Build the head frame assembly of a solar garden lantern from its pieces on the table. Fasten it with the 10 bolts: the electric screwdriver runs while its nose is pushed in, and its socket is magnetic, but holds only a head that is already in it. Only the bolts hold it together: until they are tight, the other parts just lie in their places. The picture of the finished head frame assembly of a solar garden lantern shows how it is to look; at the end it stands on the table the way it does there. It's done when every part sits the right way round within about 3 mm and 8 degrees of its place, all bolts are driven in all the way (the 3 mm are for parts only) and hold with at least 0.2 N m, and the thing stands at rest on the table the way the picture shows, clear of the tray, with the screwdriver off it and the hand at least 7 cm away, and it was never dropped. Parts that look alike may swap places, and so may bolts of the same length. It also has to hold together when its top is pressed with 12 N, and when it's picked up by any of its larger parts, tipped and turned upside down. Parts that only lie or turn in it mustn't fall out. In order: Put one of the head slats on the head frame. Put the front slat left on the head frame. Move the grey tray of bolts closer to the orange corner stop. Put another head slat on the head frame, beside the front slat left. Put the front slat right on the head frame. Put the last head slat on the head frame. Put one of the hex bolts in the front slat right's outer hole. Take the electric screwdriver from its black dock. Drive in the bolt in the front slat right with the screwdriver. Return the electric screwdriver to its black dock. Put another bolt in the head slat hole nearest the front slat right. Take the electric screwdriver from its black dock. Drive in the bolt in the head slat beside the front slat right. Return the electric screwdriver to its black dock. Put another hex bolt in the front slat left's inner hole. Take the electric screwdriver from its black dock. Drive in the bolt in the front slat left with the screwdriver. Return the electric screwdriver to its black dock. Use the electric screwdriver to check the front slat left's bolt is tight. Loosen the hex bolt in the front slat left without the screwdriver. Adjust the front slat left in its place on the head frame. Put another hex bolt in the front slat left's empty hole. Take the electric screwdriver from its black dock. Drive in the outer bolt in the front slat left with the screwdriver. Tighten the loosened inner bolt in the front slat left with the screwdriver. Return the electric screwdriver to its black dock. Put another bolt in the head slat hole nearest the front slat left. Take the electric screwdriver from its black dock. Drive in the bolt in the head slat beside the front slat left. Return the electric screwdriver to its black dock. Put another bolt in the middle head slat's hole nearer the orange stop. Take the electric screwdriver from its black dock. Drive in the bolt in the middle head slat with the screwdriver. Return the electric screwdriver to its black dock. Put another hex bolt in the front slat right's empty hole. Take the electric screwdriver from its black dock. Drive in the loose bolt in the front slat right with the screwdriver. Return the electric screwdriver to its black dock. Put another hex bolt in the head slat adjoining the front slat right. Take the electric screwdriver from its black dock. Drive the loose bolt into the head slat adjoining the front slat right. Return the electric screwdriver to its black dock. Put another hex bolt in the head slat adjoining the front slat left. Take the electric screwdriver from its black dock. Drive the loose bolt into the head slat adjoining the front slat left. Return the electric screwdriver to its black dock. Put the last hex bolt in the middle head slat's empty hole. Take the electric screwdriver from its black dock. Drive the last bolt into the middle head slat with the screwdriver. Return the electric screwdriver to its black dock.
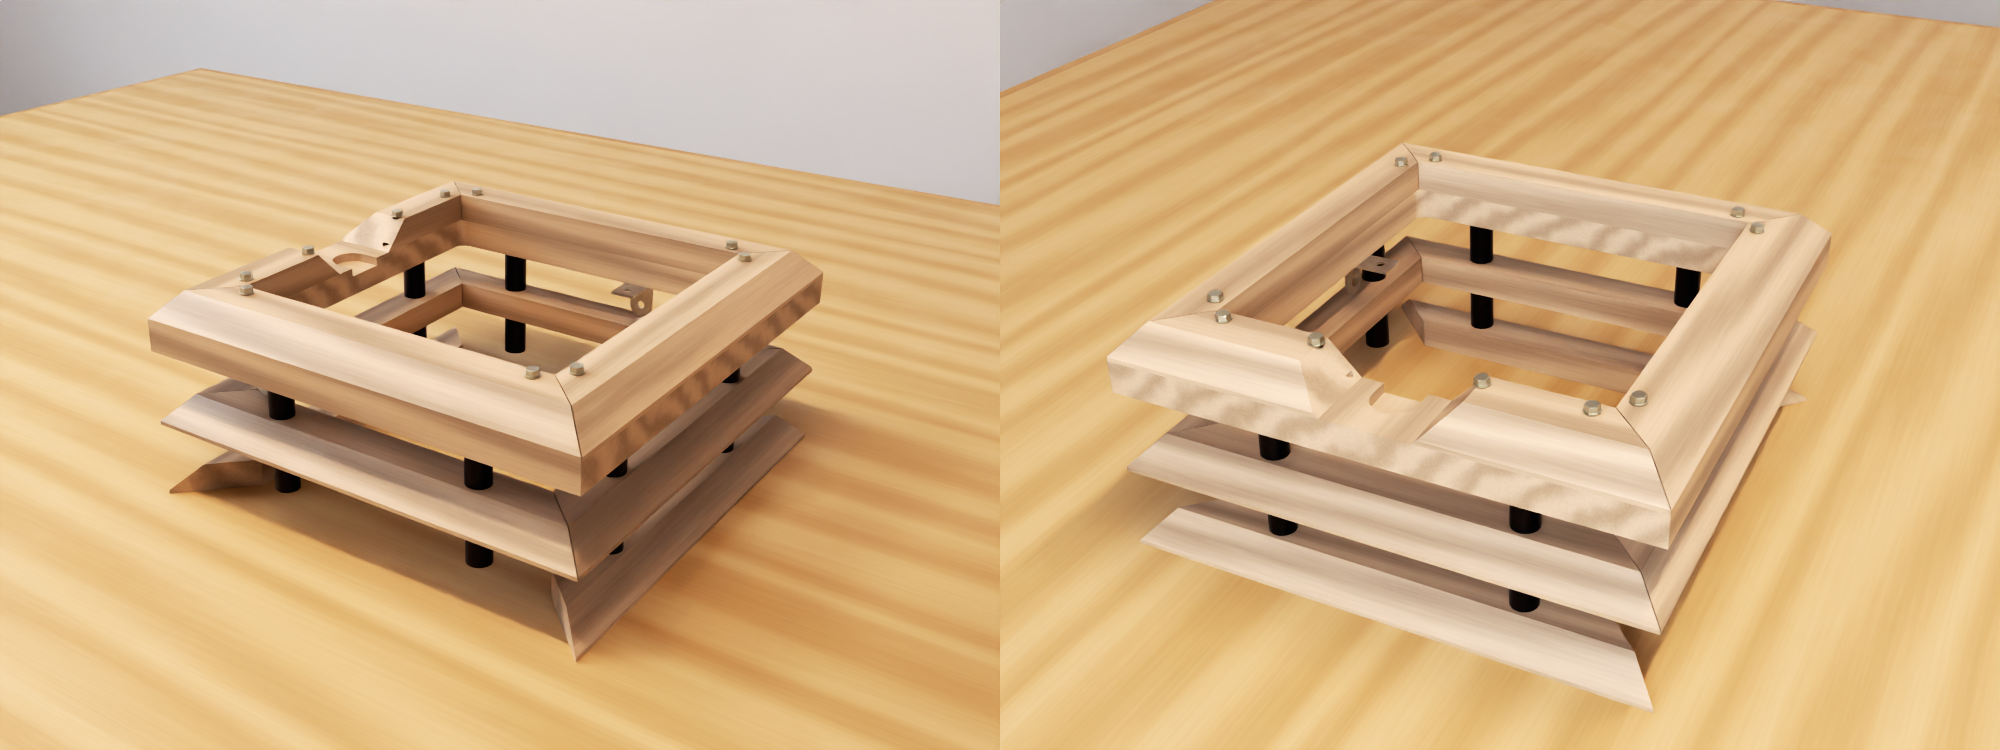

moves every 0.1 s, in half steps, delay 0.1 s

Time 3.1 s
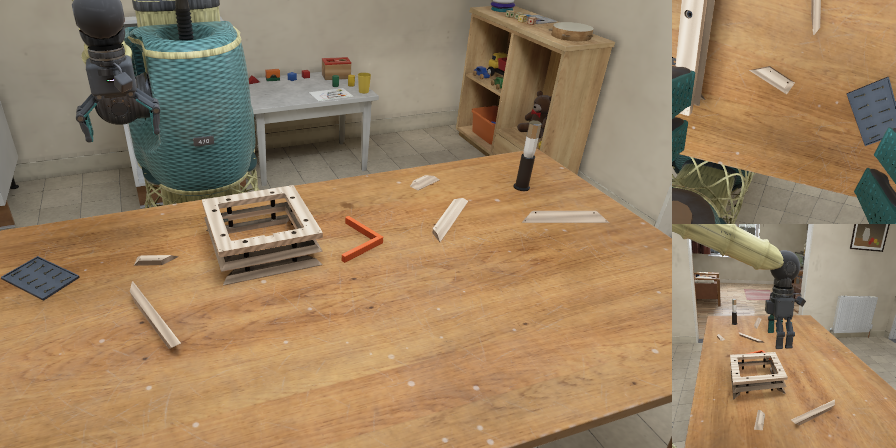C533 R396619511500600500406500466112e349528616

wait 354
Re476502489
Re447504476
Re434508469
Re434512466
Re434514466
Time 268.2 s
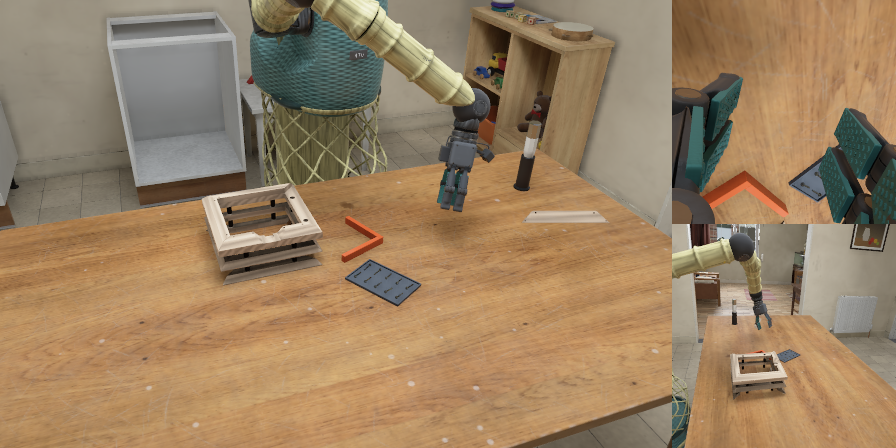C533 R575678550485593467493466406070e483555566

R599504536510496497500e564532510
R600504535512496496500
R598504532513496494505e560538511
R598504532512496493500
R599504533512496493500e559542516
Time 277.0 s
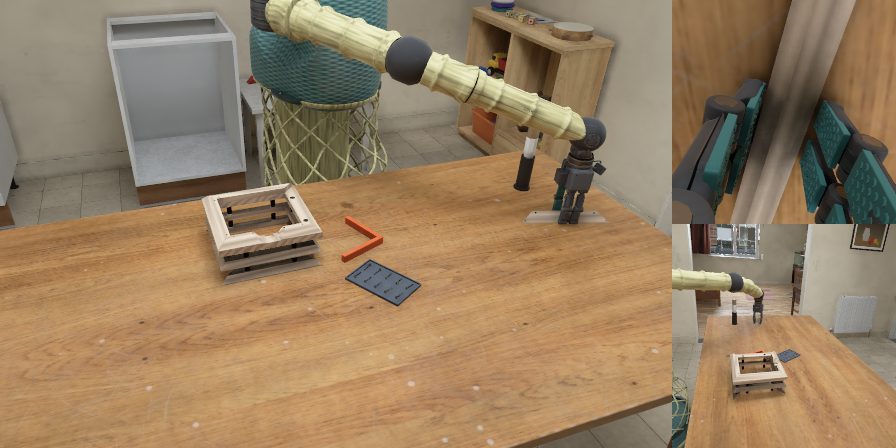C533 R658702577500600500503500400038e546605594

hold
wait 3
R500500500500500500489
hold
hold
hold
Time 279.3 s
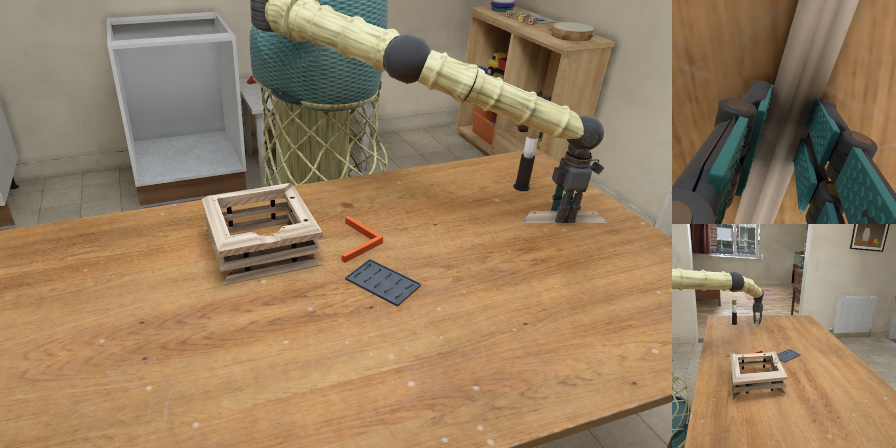C533 R656702578500600500503500400028e543603591

R472504500
R472504500
R472504500
R470504498
R470504498e474498477
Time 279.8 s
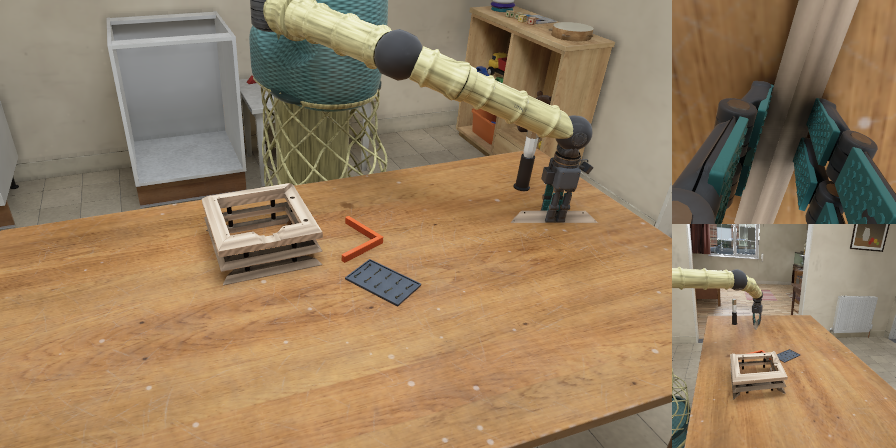C533 R649702578500600500503500400028e538600586

R472504500
R469504500
R470504501
R470504498
R472502500
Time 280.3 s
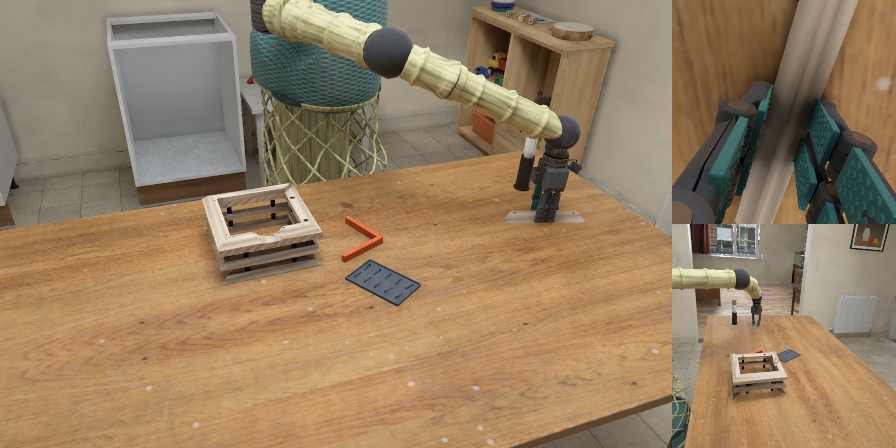C533 R642702577500600499503499400028e532597581

R473502499
R473502499
R473502499e476498483
R472502500
R470504498
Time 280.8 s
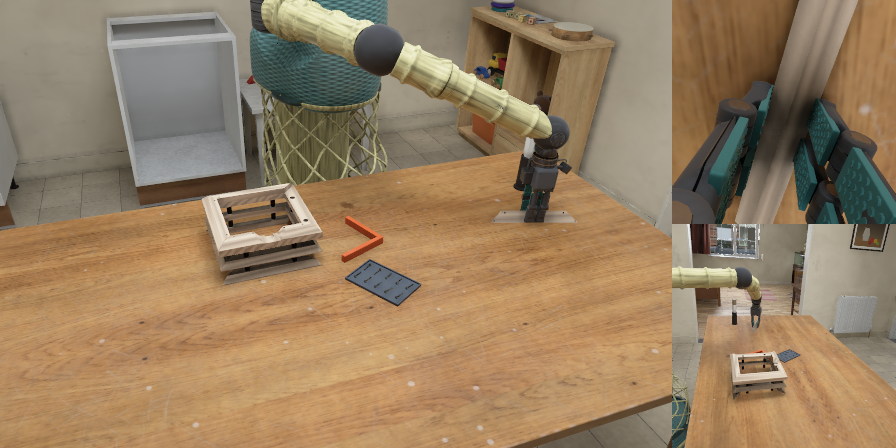C533 R635702577500600500503500400027e526594577

R470504501
R469504500
R470504498
R472504500
R472504500e475500485
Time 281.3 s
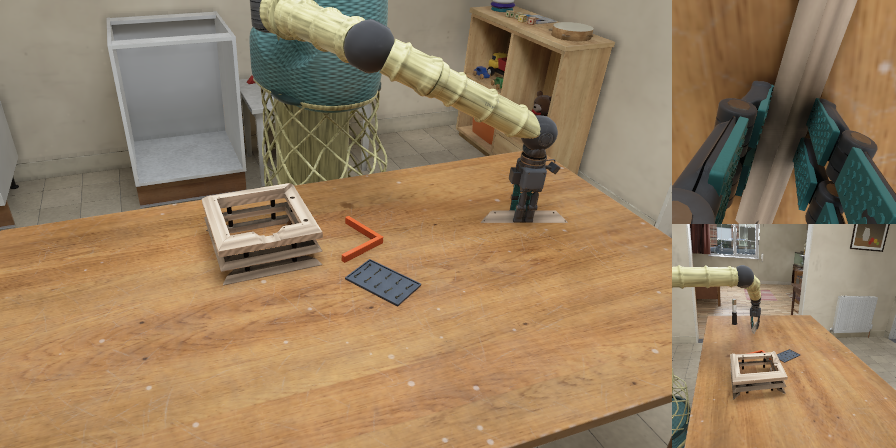C533 R628702577500600500503500400027e520591573

R472504500
R474504500
R480504501
R486502499
R503500500500500500500
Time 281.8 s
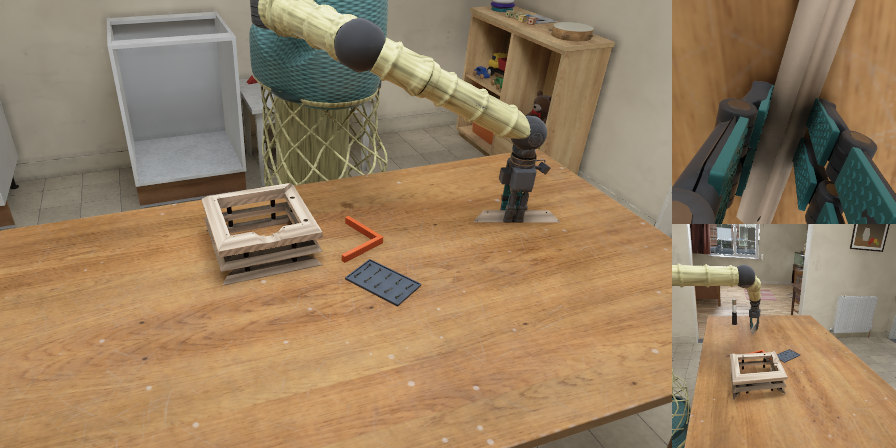C533 R621702577500600500503500400027e515590570

hold
hold
hold
hold
hold
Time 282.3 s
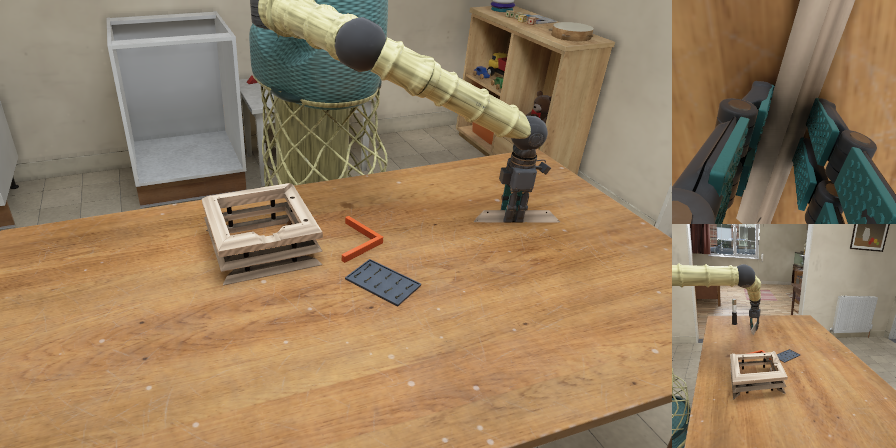C533 R622702577500600500503500400027e515590570

hold
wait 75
R500500500500500500514
hold
R498496501
R498490501
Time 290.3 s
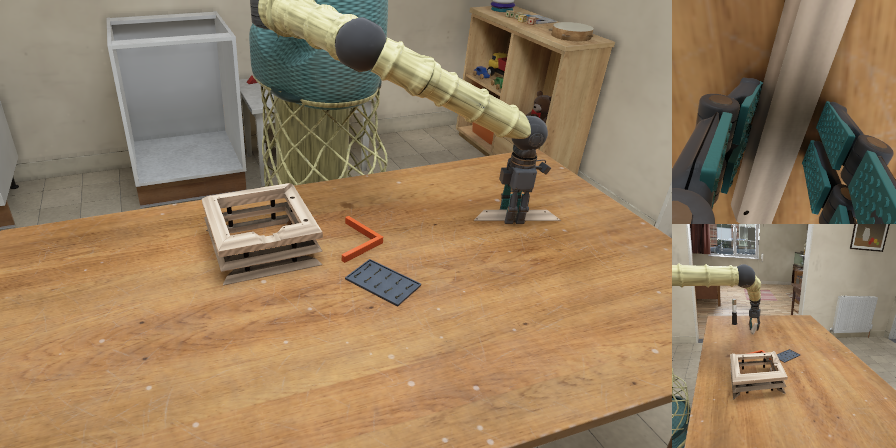C533 R622702577500600500503500400040e515590570

R500480500
R500468500501500502500
R500468500498500501500e496482498
R500476503492500499500
R501488507483500498495
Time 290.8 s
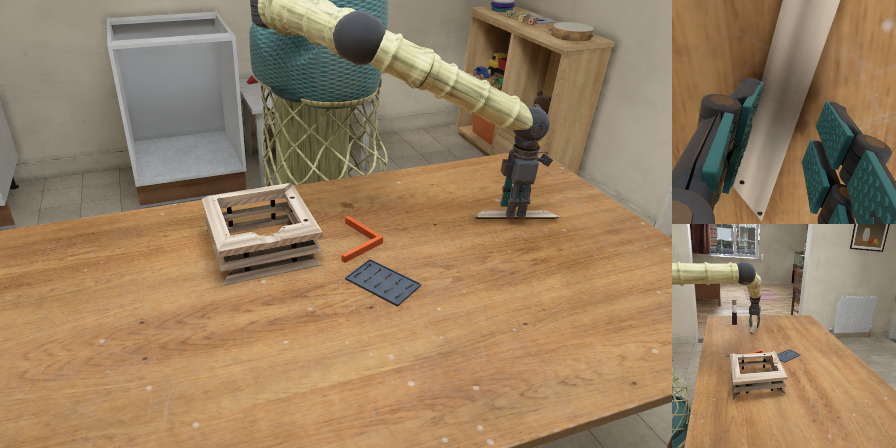C533 R622696577500600499503499400041e514586570

R503496513476500499500
R504500517467500501490
R504502517459500500500e551452538
R502502519458500498496
R501500517463500499500
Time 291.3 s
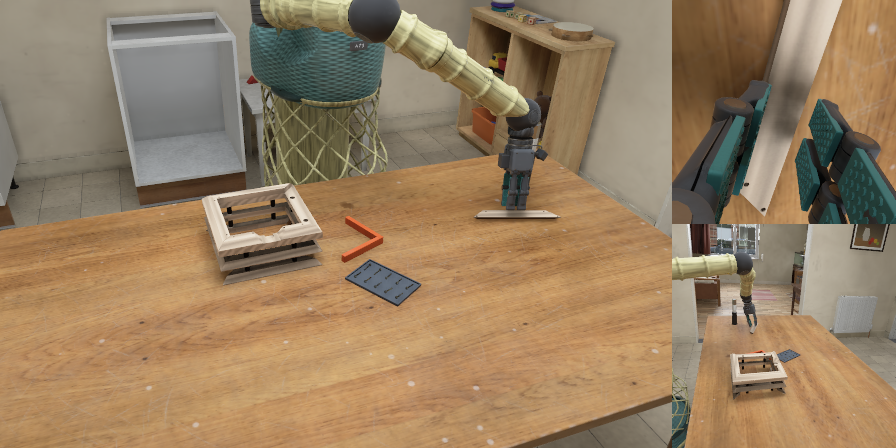C533 R623695580501596471503471404027e522575576

R503498513469500500500
R502502512474500500500
R502502509482500499497e529496523
R501502507487500500500
hold
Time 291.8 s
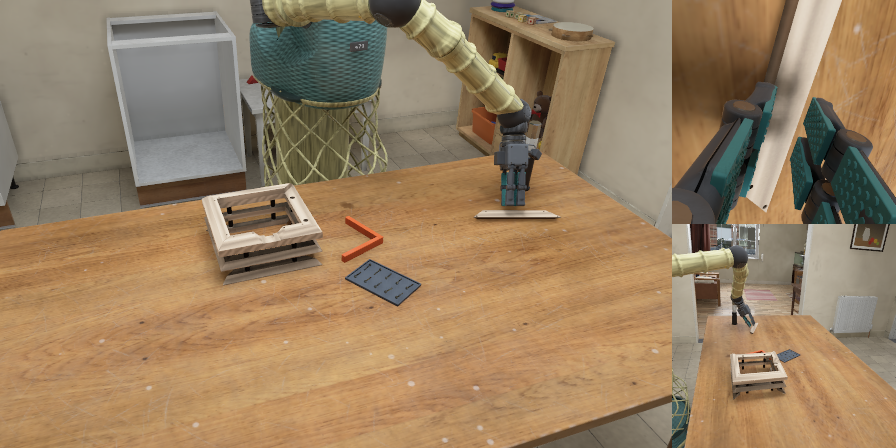C533 R623696583502586449502449414023e534569585

hold
hold
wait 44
R500500500503500500504
R503500500506500501500
R503500497513500500505
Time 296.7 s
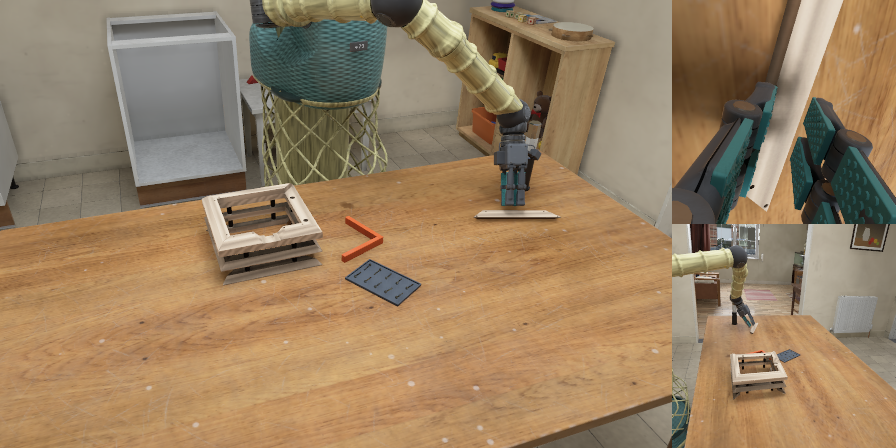C533 R623696584501585448502448415024e535569586

R505500496521500501500
R503500495528500500504
R503502495531500500500e458530464
R502502493531500500505
R502502493531500500500
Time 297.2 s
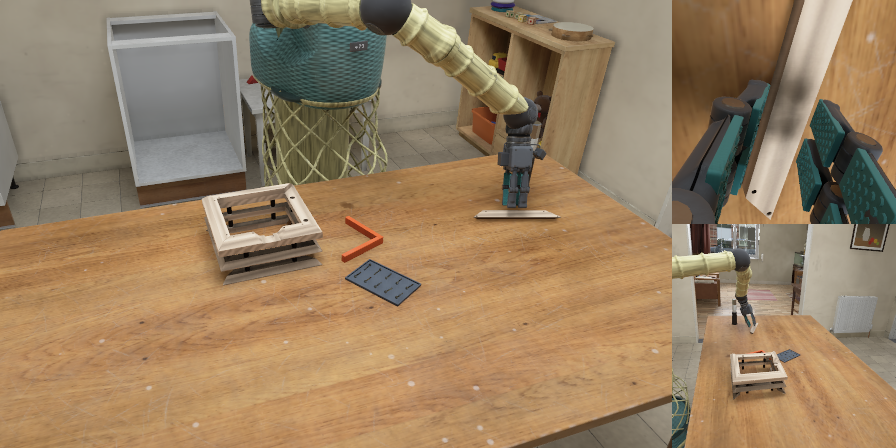C533 R624696583501594466503466406033e527573580

R505500493531500500504
R505500493531500500500e467544475
R503504495528500500500
R502508496523500500500
R502510496513500500500
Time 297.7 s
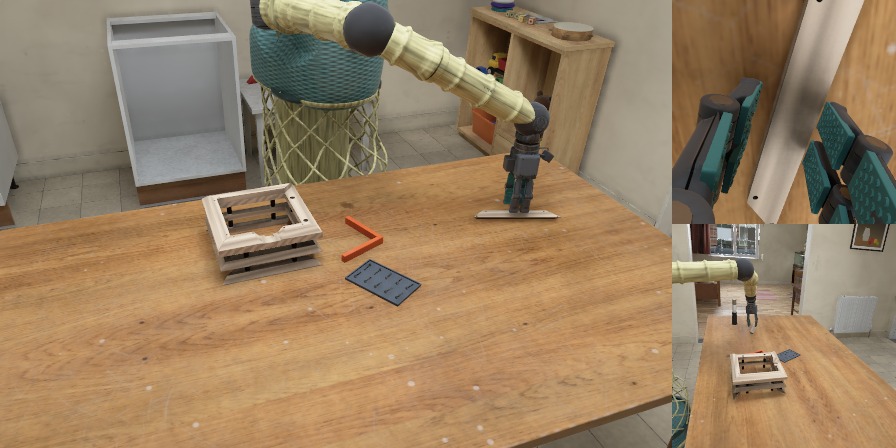C533 R625696581500600494503494400042e519583573

R502512499506500501500
R500510500503500500505
R500510497
R501510494
R501510494500500500497
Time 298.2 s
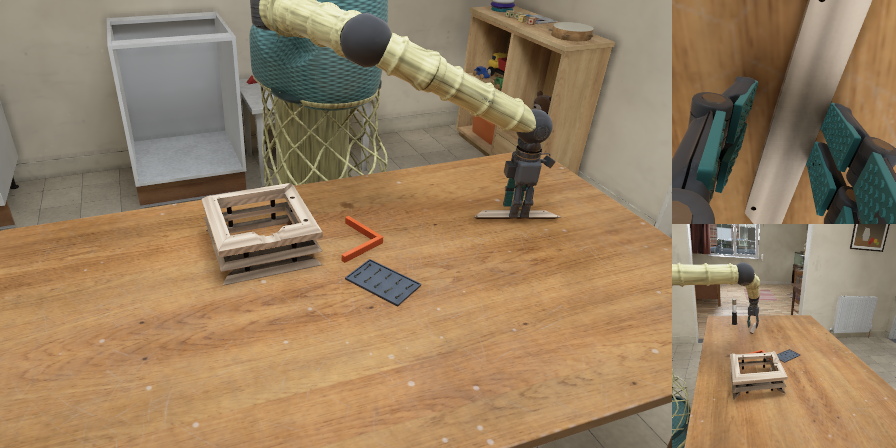C533 R625699580500600501503501400047e518588572

R501510494
R500510497
R499506498
R500504500
R500502500e499506498
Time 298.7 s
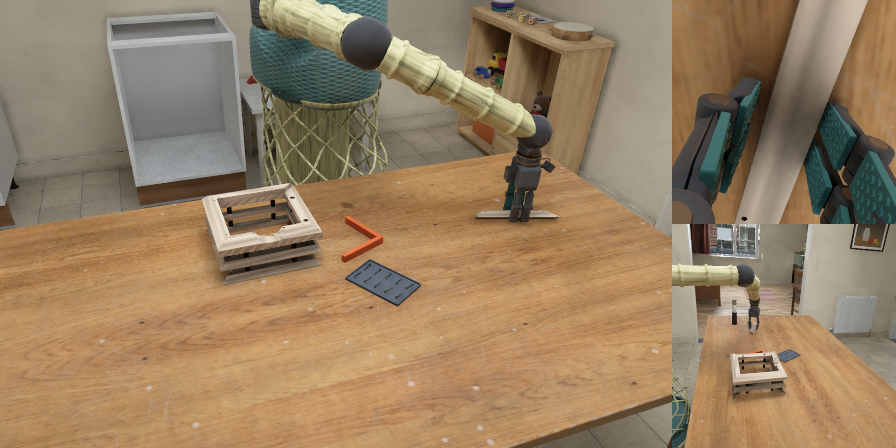C533 R625702579500600501503501400044e518590572

R500502500
R499498496
R498496494
R499482493
R500472497
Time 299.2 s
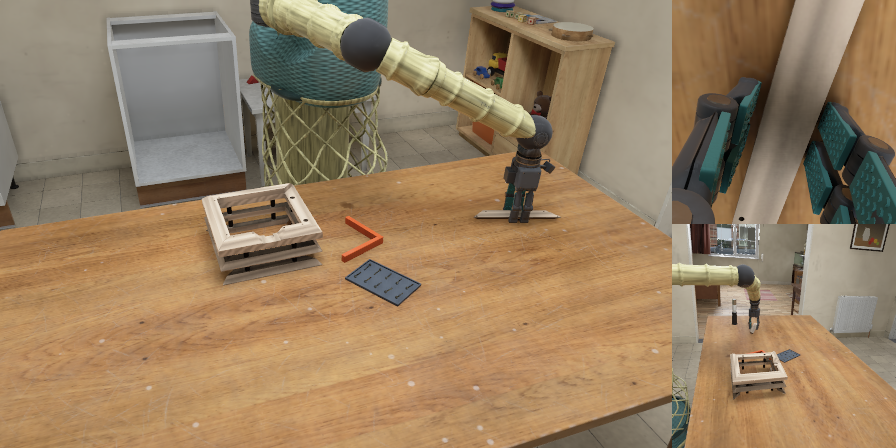C533 R625702578500600501503501400044e518590572

R500468500497500500503e496480498
R501472502492500499503
R499484506484500500492
R501490507477500500500
R500498513469500500495e533458525
